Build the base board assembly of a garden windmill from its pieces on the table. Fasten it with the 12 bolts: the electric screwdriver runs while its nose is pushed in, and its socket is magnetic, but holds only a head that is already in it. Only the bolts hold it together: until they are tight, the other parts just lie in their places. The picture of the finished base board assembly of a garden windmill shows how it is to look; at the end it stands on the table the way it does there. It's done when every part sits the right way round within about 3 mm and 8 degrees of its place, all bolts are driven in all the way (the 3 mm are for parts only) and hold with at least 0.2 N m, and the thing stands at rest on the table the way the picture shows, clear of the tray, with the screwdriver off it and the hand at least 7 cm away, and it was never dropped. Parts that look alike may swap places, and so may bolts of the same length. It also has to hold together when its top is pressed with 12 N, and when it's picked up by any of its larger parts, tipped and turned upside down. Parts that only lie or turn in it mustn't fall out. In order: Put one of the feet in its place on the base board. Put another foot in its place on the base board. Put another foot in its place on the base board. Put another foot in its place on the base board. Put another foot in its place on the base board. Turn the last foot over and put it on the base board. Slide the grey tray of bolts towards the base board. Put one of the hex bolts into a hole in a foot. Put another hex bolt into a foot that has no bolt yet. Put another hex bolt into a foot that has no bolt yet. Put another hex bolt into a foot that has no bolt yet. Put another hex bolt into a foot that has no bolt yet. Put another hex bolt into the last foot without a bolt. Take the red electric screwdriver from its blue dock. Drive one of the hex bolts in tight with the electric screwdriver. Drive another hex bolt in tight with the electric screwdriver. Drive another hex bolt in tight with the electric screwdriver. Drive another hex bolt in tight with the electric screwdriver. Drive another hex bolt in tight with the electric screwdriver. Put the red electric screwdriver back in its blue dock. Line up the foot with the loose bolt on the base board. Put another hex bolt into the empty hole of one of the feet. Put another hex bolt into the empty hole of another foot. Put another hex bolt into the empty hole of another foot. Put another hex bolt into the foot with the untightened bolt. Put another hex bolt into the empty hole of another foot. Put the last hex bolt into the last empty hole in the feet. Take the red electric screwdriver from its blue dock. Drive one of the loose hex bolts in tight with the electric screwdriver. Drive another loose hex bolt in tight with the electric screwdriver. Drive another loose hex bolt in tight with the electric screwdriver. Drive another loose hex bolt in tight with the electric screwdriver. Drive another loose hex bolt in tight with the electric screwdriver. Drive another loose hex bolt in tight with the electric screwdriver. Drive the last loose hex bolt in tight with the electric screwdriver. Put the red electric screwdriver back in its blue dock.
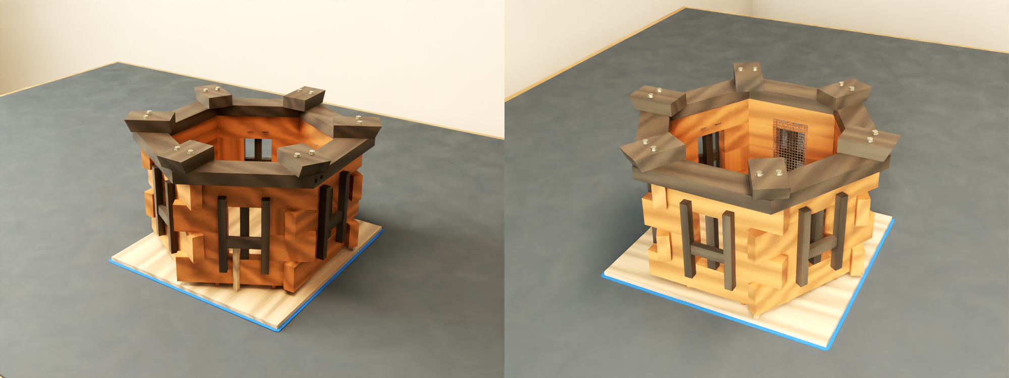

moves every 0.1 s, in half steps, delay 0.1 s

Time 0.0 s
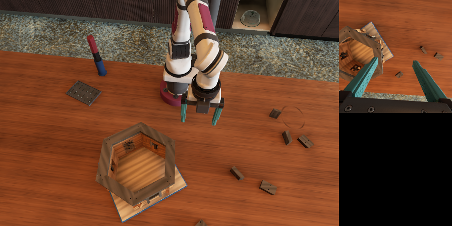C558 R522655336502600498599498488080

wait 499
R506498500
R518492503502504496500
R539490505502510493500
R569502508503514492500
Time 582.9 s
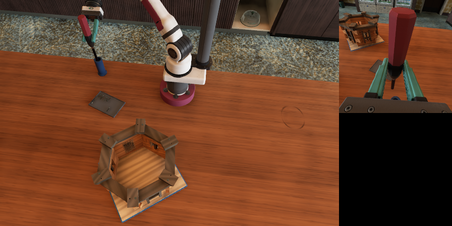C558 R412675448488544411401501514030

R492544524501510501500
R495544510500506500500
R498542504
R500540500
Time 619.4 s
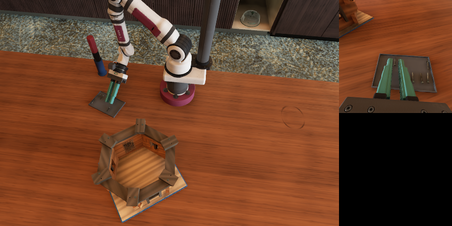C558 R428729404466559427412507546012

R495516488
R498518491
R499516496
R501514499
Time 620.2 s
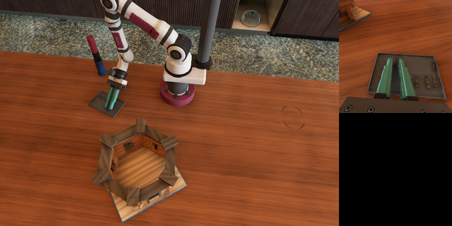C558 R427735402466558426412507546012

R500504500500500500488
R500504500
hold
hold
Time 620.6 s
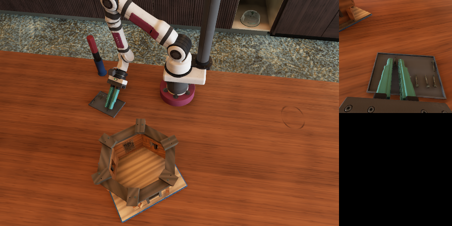C558 R427735402465558426412506546009

hold
hold
R501504499501500499500
hold
hold
R500504500501500499500
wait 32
R501502499
R501488499504500499500
R502468496507500496500
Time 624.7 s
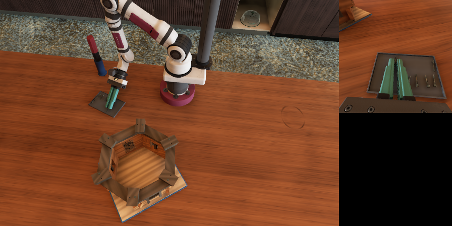C558 R427735402465558426412506547006

R503444482516498494500
R505430466523496490500
R508424452529494488500
R513422443531492486500
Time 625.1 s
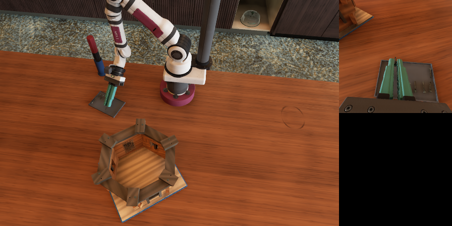C558 R428724399469568434412505547006

R519424435531492486500
R525428432529494488500
R531432430529494488500
R537434430529494488500
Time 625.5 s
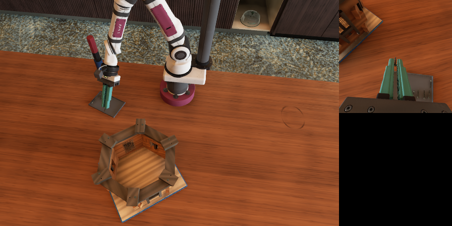C558 R432708386479584451410503544006

R542436430529494488500
R549440432531494486500
R558446435531494486500
R565450437532496488500
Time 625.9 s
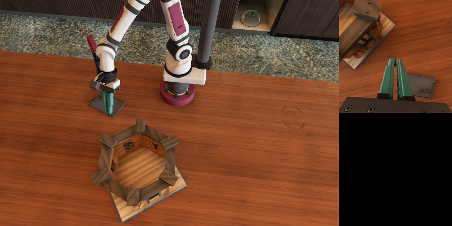C558 R443693370489596473409501540006

R572458439532496488500
R577466439532496488500
R584472444532496488500
R590474447533496486500
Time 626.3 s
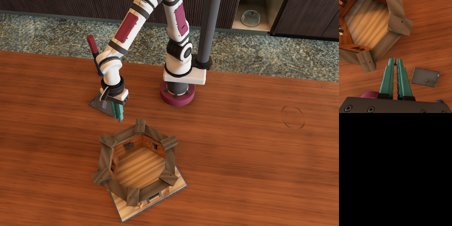C558 R458683358495600495407498538006

R592480450532496485500
R596486455531496486500
R599492458532498488500
R599496458533498486500
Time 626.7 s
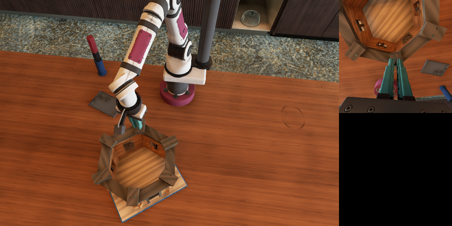C558 R477678348503598518406496535006

R596502460533498486500
R590508463532498485500
R571516472528498486500
R548524482522498489500
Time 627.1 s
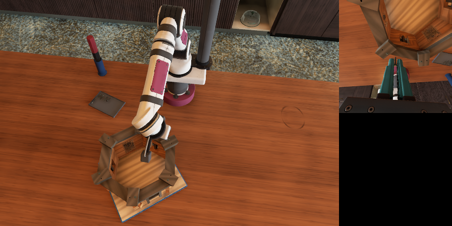C558 R496678339510591540405496532006

R525526492515498492500
R509522498507500496500
R501516499
R500512500501500499500
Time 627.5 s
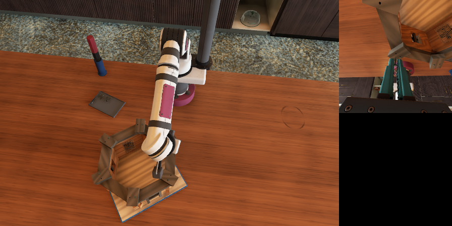C558 R501682338513587548405497531006

hold
hold
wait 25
R499502501
R497504500
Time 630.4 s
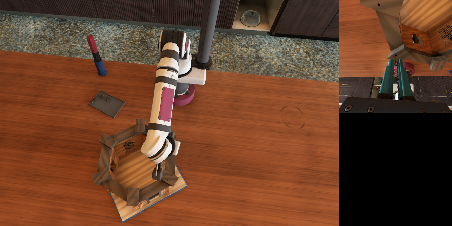C558 R501683338514586549405498531006

hold
R500502500
R501504501
hold
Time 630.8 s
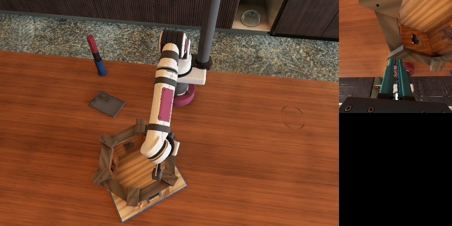C558 R501684338514586549405498531006

R500504500
hold
R500504500
hold
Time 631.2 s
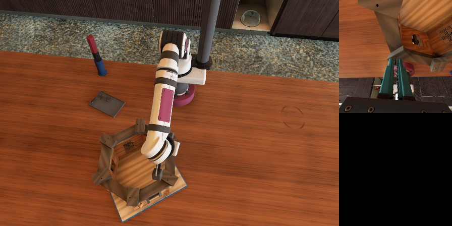C558 R501685338514586549405498531006

R500502500
R500502500
hold
hold
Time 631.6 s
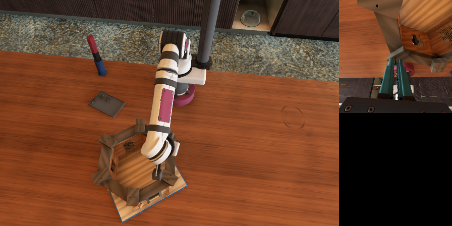C558 R501685338514586549405498531006

hold
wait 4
R500502500
R500506500
R500510500
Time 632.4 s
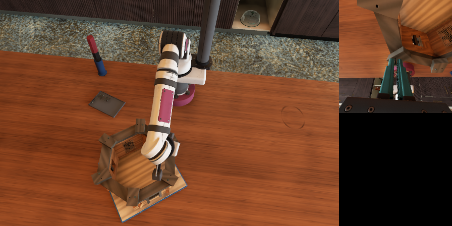C558 R501686338514586549405498531006

R500510500
R500508500
R500506500500500500514
R500504500500500500506
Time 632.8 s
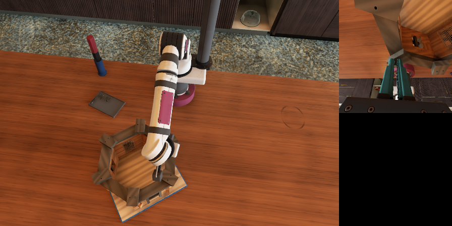C558 R501688338514586549405498531006

hold
hold
hold
hold
